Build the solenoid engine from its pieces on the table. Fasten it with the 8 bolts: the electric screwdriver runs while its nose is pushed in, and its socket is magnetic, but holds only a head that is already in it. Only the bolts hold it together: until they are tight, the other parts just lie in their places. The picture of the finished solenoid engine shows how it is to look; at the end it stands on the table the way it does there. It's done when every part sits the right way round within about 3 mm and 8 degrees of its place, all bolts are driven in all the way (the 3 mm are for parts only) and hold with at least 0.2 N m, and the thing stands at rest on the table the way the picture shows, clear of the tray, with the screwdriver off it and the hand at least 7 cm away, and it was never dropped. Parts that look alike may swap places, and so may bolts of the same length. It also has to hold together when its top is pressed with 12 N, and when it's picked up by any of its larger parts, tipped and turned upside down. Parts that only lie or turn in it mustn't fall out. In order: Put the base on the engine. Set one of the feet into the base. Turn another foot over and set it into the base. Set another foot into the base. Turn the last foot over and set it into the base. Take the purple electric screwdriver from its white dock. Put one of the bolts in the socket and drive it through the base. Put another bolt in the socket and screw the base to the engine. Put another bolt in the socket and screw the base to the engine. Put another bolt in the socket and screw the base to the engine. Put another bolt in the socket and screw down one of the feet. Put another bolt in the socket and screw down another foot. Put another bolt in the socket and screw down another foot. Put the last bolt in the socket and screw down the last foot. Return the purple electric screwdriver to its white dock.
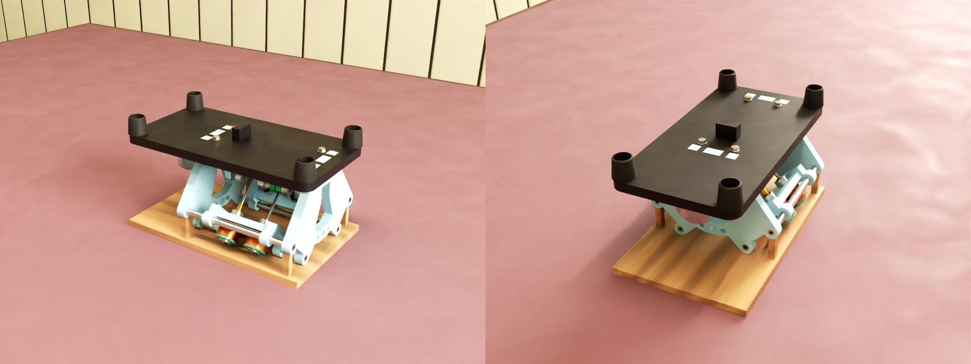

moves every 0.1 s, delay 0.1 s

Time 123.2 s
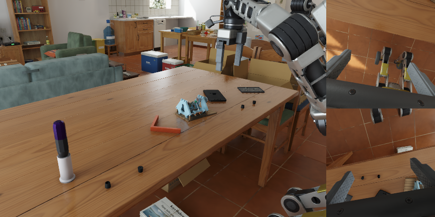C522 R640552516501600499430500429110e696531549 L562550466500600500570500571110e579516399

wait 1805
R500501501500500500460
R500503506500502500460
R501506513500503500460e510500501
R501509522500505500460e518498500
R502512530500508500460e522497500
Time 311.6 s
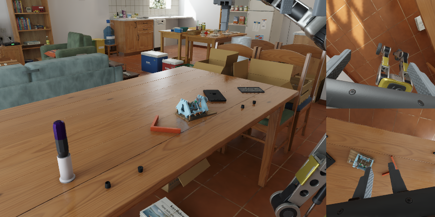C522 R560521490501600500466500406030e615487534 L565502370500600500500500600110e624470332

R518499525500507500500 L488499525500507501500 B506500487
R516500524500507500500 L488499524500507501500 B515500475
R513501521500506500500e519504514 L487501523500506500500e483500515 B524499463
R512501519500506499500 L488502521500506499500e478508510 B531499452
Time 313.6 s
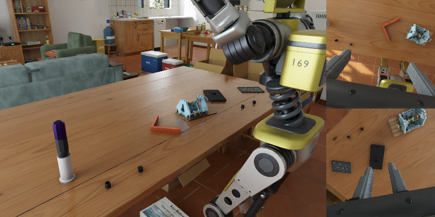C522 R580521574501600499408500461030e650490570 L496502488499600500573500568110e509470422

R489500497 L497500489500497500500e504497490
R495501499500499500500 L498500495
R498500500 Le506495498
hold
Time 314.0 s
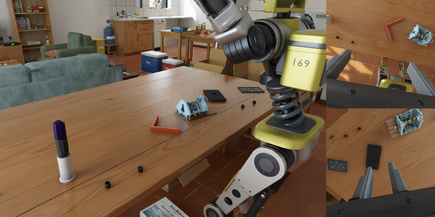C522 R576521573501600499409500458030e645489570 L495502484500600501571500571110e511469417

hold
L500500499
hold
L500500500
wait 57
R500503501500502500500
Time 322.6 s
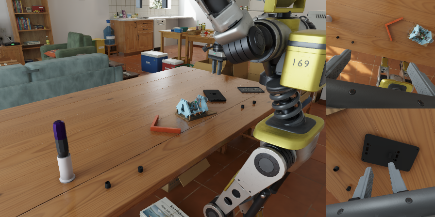C522 R581593601500600498452501588030e646513578 L495502484499600500571500571110e512468417

R502531511501519500500
R502531511500519500500
R502531511500518500500e494520502
R502529510501515500500 Le500499500
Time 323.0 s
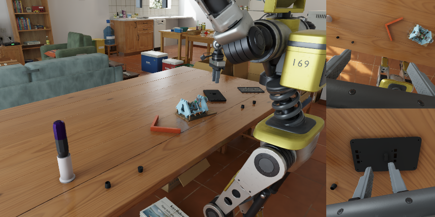C522 R582606606500600499479501598030e642519579 L495502484499600501571500571110e512468417

R502528508501511501500
R501523505500507501500
R500517502500504500500
R500512500
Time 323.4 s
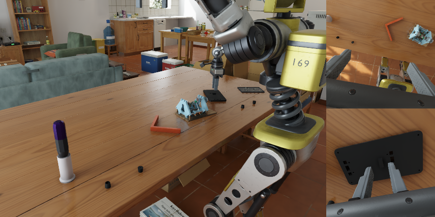C522 R583617609499600499494501600030e639527579 L495502484500600501571500571110e512468417

R500508500
hold
hold
hold
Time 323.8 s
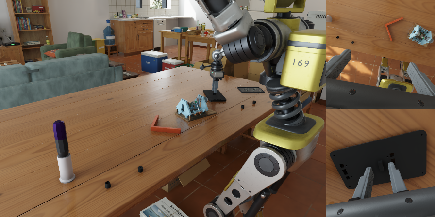C522 R583620609500600499494501600030e638529579 L495502484499600500571500571110e512468417

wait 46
L498501500500499501500
L496502499501497501500
L493504498501494502500
L489506497501491504500
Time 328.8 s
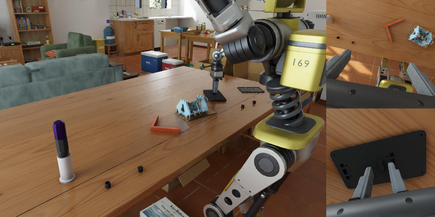C522 R583620609500600499494501600030e638529579 L494503484499600501569500572110e512468416

L486508497502489505500
L483509496503486506500
L479511494504484507500
L476513492504483508500e503500488
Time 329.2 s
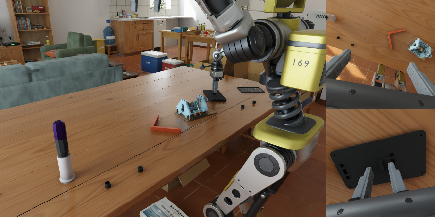C522 R583620609500600499494501600030e638529579 L488506482491600503556502583110e512469413

L475514491505481508500
L474516489506480508500
L472518488508479509500e503503484
L470519486509478509500
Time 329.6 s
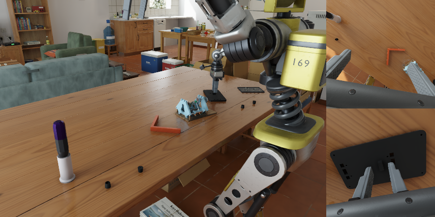C522 R583620609499600499494501600030e638529579 L477512478478597506530501595110e513470407

R500500500 L471520485510478509500e504504482
L473522484512478508500
L474524484514479508500e504507479
L474525486516482509500
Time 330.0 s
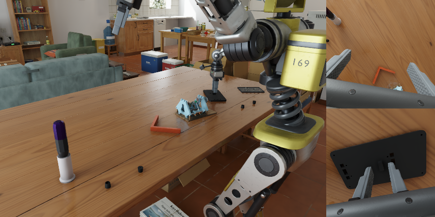C522 R583620609500600499494501600030e638529579 L465521472463592512498487599110e514472400

L473520491516489511500e504509480
L470509498513501515500e504508484
Re498497500 L467495506508513522500e502508486
L466483511503523528500e501508488
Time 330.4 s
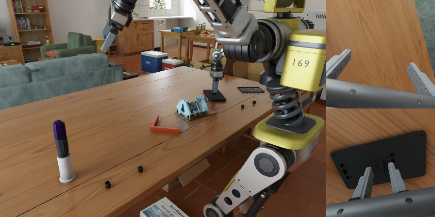C522 R583620609500600499494501600030e638529579 L453529468445580525488463592110e515476391

L468474514497530533500e502507490
L474469516491533538500e501506491
L483468516487535541500e501506491
L493471515484536543500
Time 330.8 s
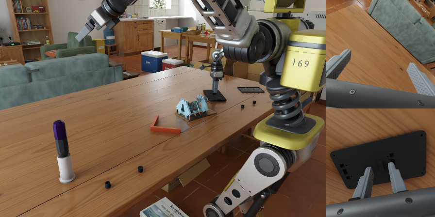C522 R583620609500600499494501600030e638528579 L439520474430551551543473586110e516479387

L501478511480535544500
L507487505477533545500
L510495497474530546500
L510504490471527547500
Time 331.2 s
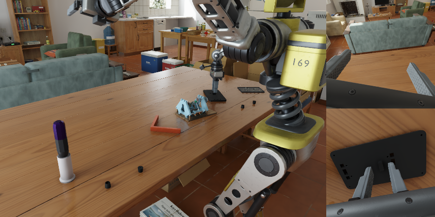C522 R583620609500600499494501600030e637528579 L439510479440526576578538549110e517482382

L509512485470525547500
L509519483470523546500
L510525481470523545500
L511531479469524543500
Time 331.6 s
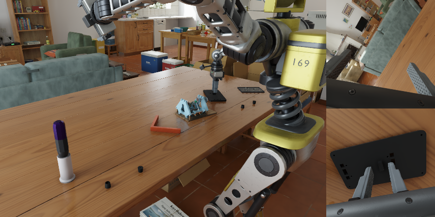C522 R583620609500600499494501600030e637528579 L444515473454525585538592493110e519488376

L511536478469525541500
L512540477470526540500
L513543476471528537500
L513545474471529534500
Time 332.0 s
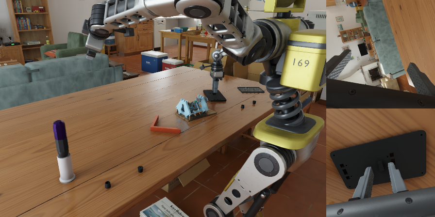C522 R583620609500600499494501600030e638528579 L449531463467540586467580450110e520494370

L513547473472530532500e501514492
L513547471473531530500
L512546469474531527500e501514494
L512545468475532523500
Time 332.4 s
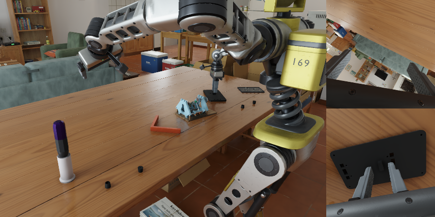C522 R583620609500600499494501600030e637528579 L455551451479561576416528454110e521499367

L511543468476532520500e499513496
L510540467477532518500e499513496
L509537467479532516500e499512497
L508534466480531513500e499511498
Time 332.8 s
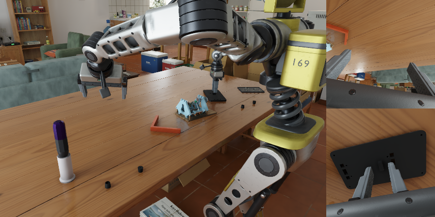C522 R583620609500600499494501600030e638528579 L459570436489581558401488498110e521505365

L507530467481529510500e498510498
L506526469482527508500e498509498
L505523471483526507500e498508499
L504521473485524505500
